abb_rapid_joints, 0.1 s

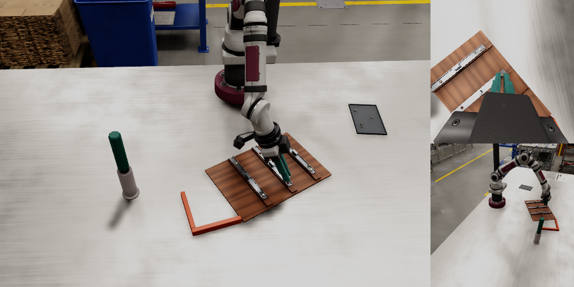R joints 0 46 97 31 44 -119, 455 99 811, 11 41 -91, 96 -27 -1, 6. Camera 1082 -115 1591, -70 2 -72, 3 100 0
MoveAbsJ [0.0,45.8,97.2,30.8,43.8,-119.4], vmax, fine, tool0;
g_MoveTo 6.1;

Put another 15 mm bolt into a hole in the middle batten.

MoveAbsJ [0.0,46.4,97.2,31.4,43.2,-119.8], vmax, fine, tool0;
g_MoveTo 0.0;
